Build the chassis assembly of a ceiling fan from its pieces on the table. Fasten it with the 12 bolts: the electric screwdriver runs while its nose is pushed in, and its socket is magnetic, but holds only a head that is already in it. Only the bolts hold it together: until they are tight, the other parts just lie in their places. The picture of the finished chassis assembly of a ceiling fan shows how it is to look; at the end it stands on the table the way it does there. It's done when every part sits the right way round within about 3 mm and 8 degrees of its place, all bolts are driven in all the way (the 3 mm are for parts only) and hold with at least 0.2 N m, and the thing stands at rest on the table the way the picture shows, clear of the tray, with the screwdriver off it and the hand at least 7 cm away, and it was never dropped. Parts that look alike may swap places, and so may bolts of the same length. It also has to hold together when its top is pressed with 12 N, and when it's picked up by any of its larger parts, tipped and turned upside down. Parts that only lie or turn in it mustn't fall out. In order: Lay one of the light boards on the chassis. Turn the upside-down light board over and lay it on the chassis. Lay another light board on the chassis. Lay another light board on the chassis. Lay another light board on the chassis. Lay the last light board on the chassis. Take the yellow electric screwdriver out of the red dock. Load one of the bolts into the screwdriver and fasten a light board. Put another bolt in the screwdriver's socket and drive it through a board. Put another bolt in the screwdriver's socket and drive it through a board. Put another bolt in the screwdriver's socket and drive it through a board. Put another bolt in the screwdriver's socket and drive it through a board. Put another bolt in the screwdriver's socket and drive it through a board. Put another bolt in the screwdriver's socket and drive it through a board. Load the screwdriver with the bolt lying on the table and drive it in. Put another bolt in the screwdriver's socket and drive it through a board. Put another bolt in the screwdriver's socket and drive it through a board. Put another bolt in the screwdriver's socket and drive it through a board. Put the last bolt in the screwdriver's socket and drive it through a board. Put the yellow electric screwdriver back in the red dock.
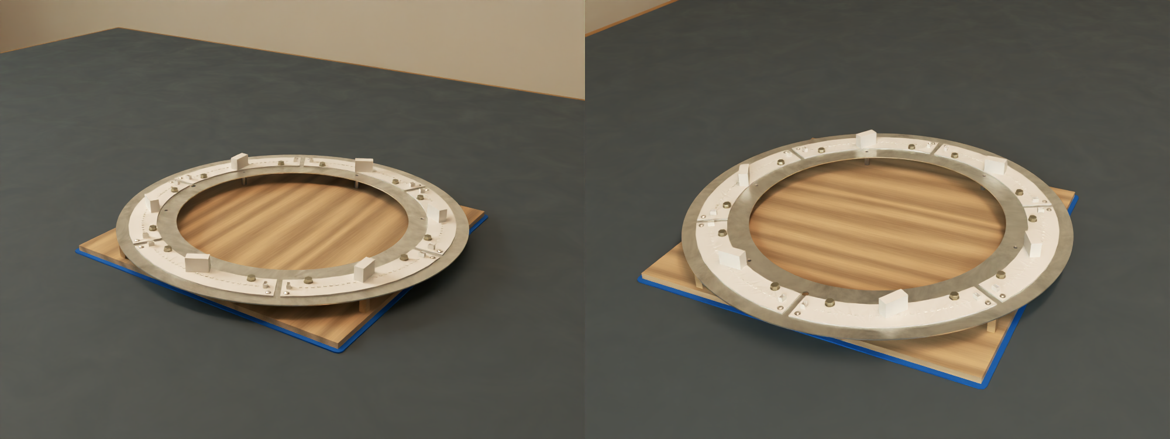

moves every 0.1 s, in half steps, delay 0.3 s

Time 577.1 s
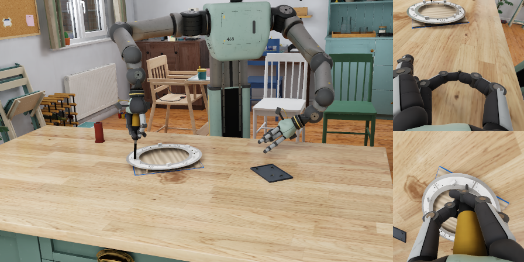C516 R438625665501597477433518572021t500497643i523492641m500536647r477490640e416531749 L565643692414549513515500599000t500509628i523412640m500496630r477411640e639573749

R494496482518502492500
R493494486516502494500
R498494493509500496500
hold
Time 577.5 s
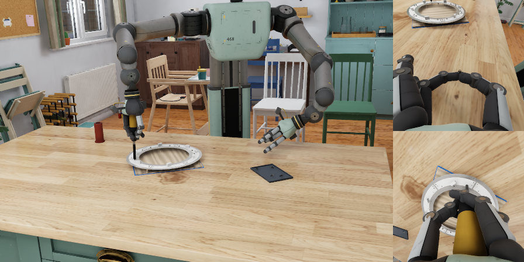C516 R436625660507599491434512574021t500497643i523492641m500536647r477490640e422531739 L565643692414549513515500599000t500509628i523412640m500496630r477411640e639573749

R501496502
R501496502500500502500
hold
hold
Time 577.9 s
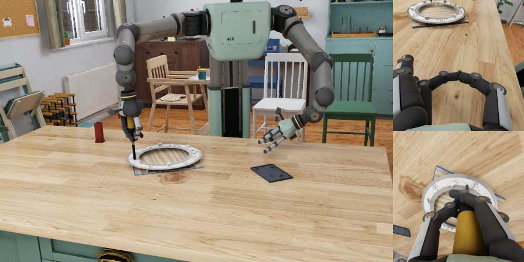C516 R436625660509599494434511574021t500497643i523492641m500536647r477490640e425532735 L565643692414549513515500599000t500509628i523412640m500496630r477411640e639573749

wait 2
R501498502
R501504502
R503508503
R503510503
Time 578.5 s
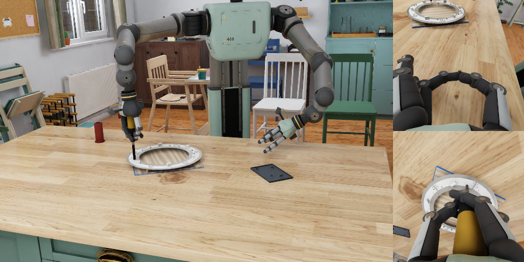C516 R436625660508599494434510574021t500497643i523492641m500536647r477490640e425532735 L565643692414549513515500599000t500509628i523412640m500496630r477411640e639573749

R503510505
hold
R500506506
R499506506
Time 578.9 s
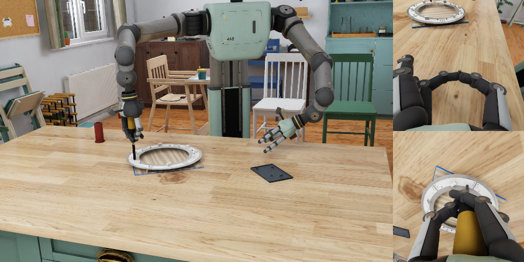C516 R436626660508599494434510574021t500498643i523492641m500536647r477490640e426532734 L565643692413549513515500599000t500509628i523412640m500496630r477411640e639573749

R499508506
R499508504
R500508502
hold
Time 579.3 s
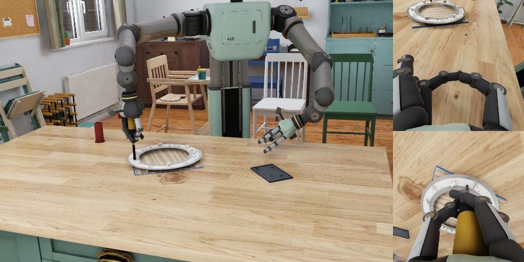C516 R436626660508599493434510574021t500498643i523492641m500536647r477490640e425532735 L565643692413549513515500599000t500509628i523412640m500496630r477411640e639573749

R501508504
R501508504
R501508504
hold
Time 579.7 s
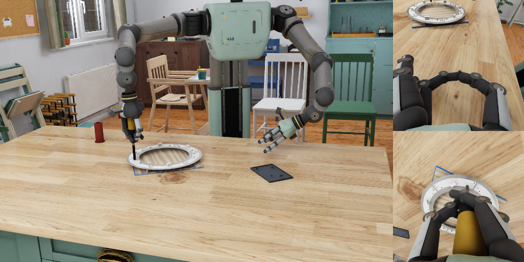C516 R436626660508599494434510574021t500498643i523492641m500536647r477490640e426532734 L565643692413549513515500599000t500509628i523412640m500496630r477411640e639573749

R499508506502500500500
hold
hold
R500508506501500502500
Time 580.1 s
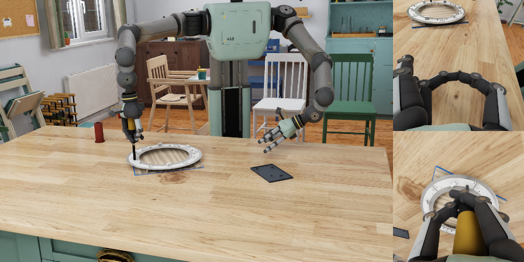C516 R436626660508600494434510574021t500498643i523492641m500536647r477490640e426533734 L565643692413549513515500599000t500509628i523412640m500496630r477411640e639573749

hold
R499510506
hold
R499508506501500502500
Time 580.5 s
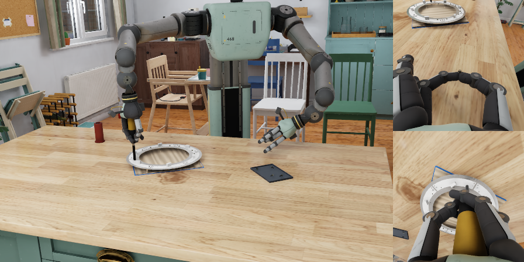C516 R436627660507600495434508574021t500498643i523492641m500536647r477490640e427533733 L565643692413549513515500599000t500509628i523412640m500496630r477411640e639573749

hold
hold
R498510508
hold
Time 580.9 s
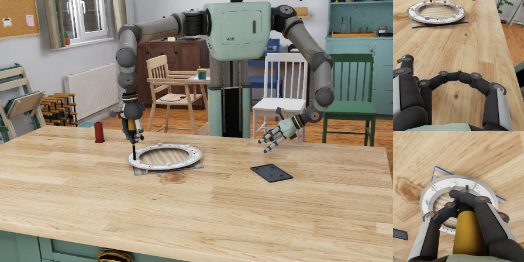C516 R436627659506600495434508574021t500498643i523492641m500536647r477490640e427533733 L565643692413549513515500599000t500509628i523412640m500496630r477411640e639573749

hold
hold
Ri500502501
R497510505503502503500
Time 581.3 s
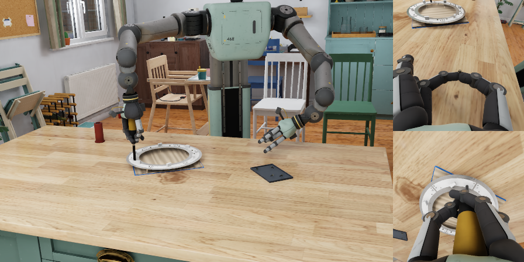C516 R437627660506600495433508574021t500498643i523491640m500536647r477490640e427533733 L565643692413549513515500599000t500509628i523412640m500496630r477411640e639573749

hold
hold
hold
hold
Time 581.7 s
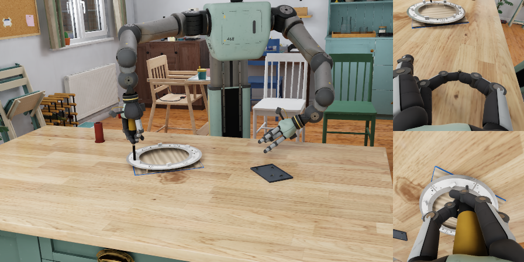C516 R437627659506600495434507574021t500498643i523492641m500536647r477490640e427533732 L565643692413549513515500599000t500509628i523412640m500496630r477411640e639573749

Re503542503
hold
Ri500499500
Rt500521486m500474495
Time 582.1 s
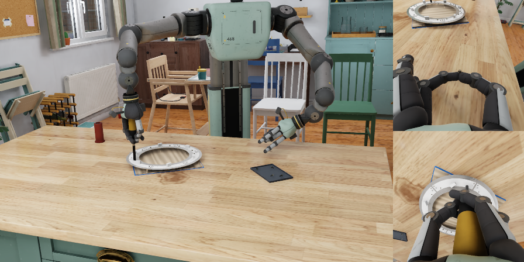C516 R437627659505600496434507574021t500498643i523492641m500536647r477490640e427536733 L565643692413549513515500599000t500509628i523412640m500496630r477411640e639574749

hold
Ri500499499
Rm500473494
hold
hold
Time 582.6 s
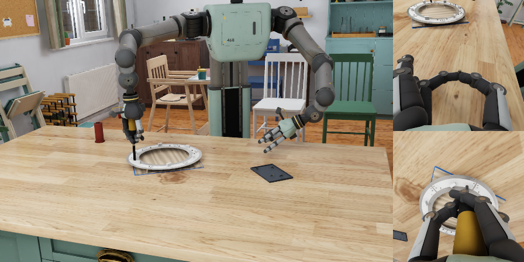C516 R436627659506600495434507575021t500498643i523492641m500536647r477490640e427537733 L565643692413549513515500599000t500509628i523412640m500496630r477411640e640574749

hold
hold
hold
Ri500500501
hold
hold
Ri500499499
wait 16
R496508507
R496506507
R498500508i500501500
R498492508e500490498 L499496504
R502484509500500500500 L497494503e497498497
R511474513500498498500
R528466519500494494500e492476506 L497492503
R551468525499488489500i500499500 L498496508
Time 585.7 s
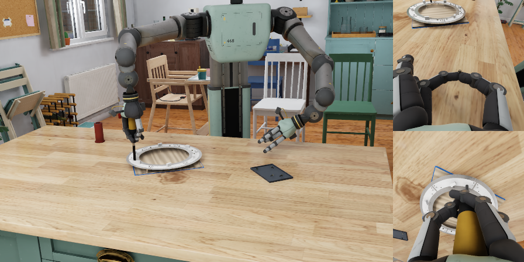C516 R437625660506600495434507574021t500498643i523493640m500536647r477490640e426535734 L565643692414549513514500599000t500509628i523412640m500496630r477411640e641576750

R571470530498484485500e486484515 L497492505
R584478534497484481500 L497494503
R594480536495482478500 L495492503
R595484539495480478500 L495492505
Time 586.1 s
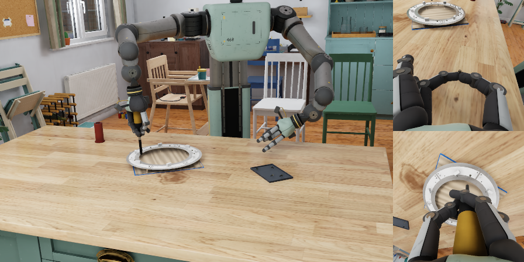C516 R446620664514599495429513569021t500498643i523493641m500537647r477490640e422531738 L564642692414549513515500599000t500509628i523412640m500496630r477411640e640575750

R597484539494480476500 L495492505
R599484540492480475500 L495492503
R599482540491480477500 L495492503
R597482539489482477500 L495492505
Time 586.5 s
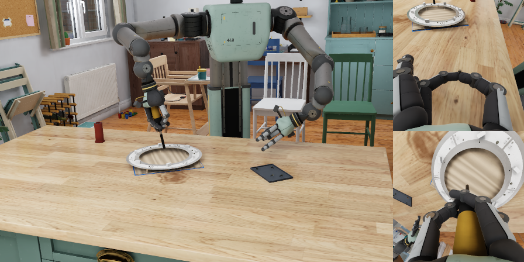C516 R470616673533594494423530556021t500498643i523493641m500537647r477490640e419531743 L563640692414549513515500599000t500509628i523412640m500496630r477411640e641575750

R598482537489482477500 L495492505
R597482539489482477500t500520487 L495492505
R596482537487482478500 L495494505
R598484537487484478500 L497494505
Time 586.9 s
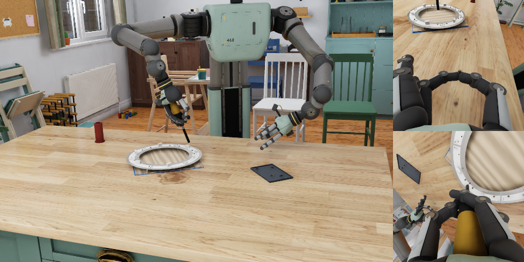C516 R489613680547588493422545544021t500498643i523493641m500537648r477490640e417533747 L562639692414549513515500599000t500509628i523412640m500496630r477411640e641575750

R598484535485484478500 L497492505
R598486537485484478500 L497492503
R596486537485484478500m500472493 L497494503
R598486535485486478500 L497494503
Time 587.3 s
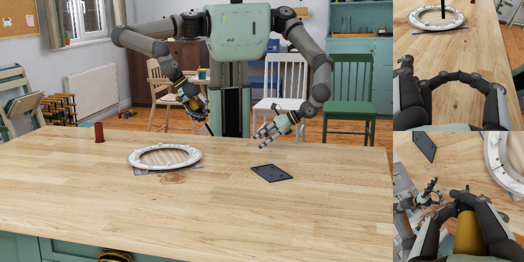C516 R512610688563578491427562527021t500498643i523493641m500537648r477490640e416535748 L560638693414549513515500599000t500509628i523412640m500496630r477411640e642576751

R589488531486488480500t500519487e516516477 L497494503
R574494525489490485500
R553498518492494490500 L500496502
R532502510495498495500 L500496502
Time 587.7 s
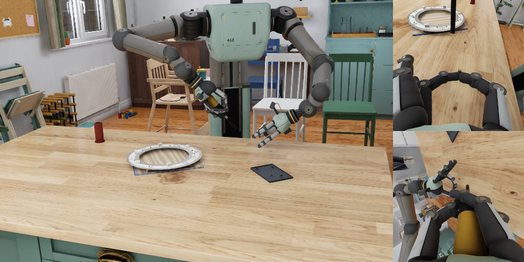C516 R532608695574566491435575513021t500498643i523493641m500537648r477490640e419538745 L559637693414549513515500599000t500509628i523412640m500496630r477411640e642576751

R515502506
R507500504498500500500
hold
R501498502
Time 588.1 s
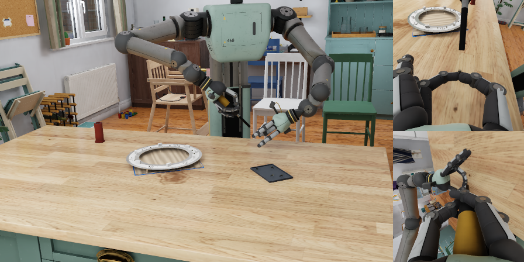C516 R538608697577563491437577510021t500498643i523493641m500537648r477490640e421541742 L559637693414549513515500599000t500509628i523412640m500496630r477411640e642576751

hold
hold
hold
hold
hold
hold
hold
Rt500519488
hold
hold
hold
hold
hold
hold
hold
hold
hold
hold
hold
hold
Rt500518488
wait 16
Rt500518489
hold
hold
hold
L497496505
L490488508501500502500
L485484509
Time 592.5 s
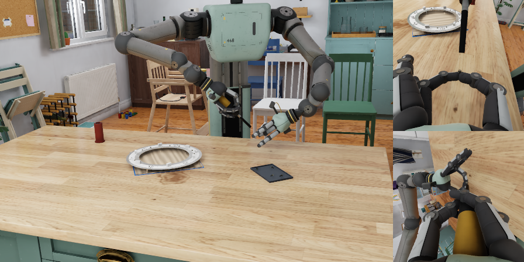C516 R539608697577563491438578510021t500498643i523493641m500537648r477490640e421541742 L559637693414549513515500599000t500509628i523412640m500496630r477411640e642576751

L484482506
L486482505
L488486505
L492490506
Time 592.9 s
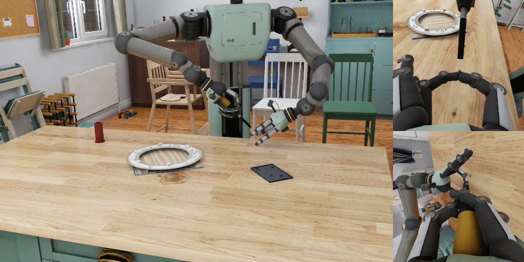C516 R539608697577563491438578510021t500498643i523493641m500537648r477490640e421541742 L556634694413548513515500599000t500509628i523412640m500496630r477411640e642577752

L495492505
L495490503
L495492503
L497494503
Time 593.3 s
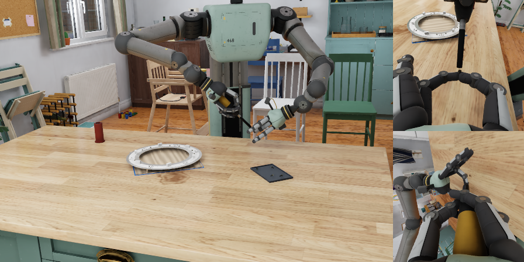C516 R539609697577563491438578510021t500498643i523493641m500537648r477490640e421541742 L554632694413548513515500599000t500509628i523412640m500496630r477411640e642577752

L497496503
L497498503
L497498503
R502498500504504499500m500471493 L497498503499502496500
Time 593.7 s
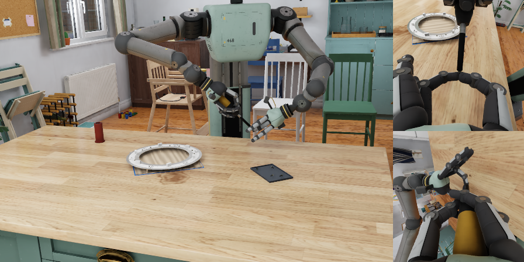C516 R539608697577563491438578510021t500498643i523493641m500537648r477490640e421541742 L553631694413548513515500599000t500509628i523412640m500495630r477411640e642577752

R502498499513514497500t500517489 L499496504496502483500
R501498496521522497500 L501494502495500472500
R501498496524526496500 L501494502494498467500
R501500496526528496500 L503494503495500470500e503468480
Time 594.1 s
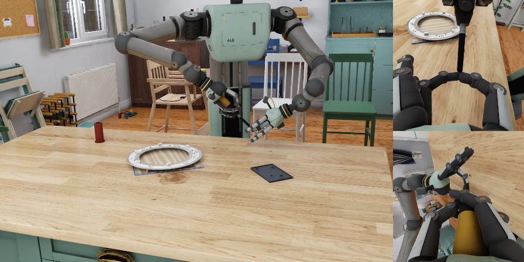C516 R538609696577563490439577516021t500498643i523493641m500537648r477490640e421541742 L553632694416552513515500599000t500509628i523412640m500495630r477411640e641577751

R501500496530532497500 L501494502496500474500
R501500496532534496500 L502494500496500483500e499472481
R499502498532534496500 L501496504498500491500
R499500498534536496500
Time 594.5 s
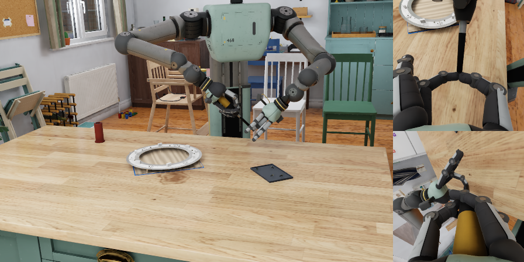C516 R538609695576563487447573544021t500498643i523493641m500537648r477490640e421541742 L553631694429570511515500599000t500509628i523412640m500495630r477411640e643572749

R499500498536538495500 Li500501500m500504499
R499502498536540495500 Lt500496497i500502501r500496497
R497502497538540495500 L502498500t500495497i500504502m500506498r500498498
R497502497536538495500 Li500506503r500499499
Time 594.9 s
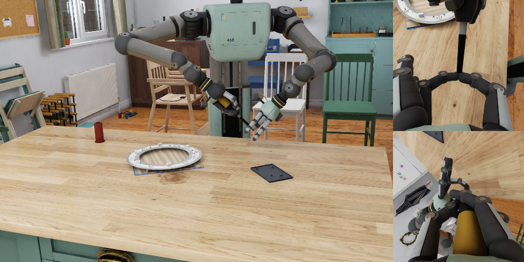C516 R537609693575564483469556577021t500498643i523493641m500537648r477490640e421542743 L554631694432573510515500599000t500509628i523413640m500495630r477411640e643570748

R496502499536538495500 Li500506503m500506497
R498500501530532495500 Li500506503r500498499
R500498502515518498500
hold
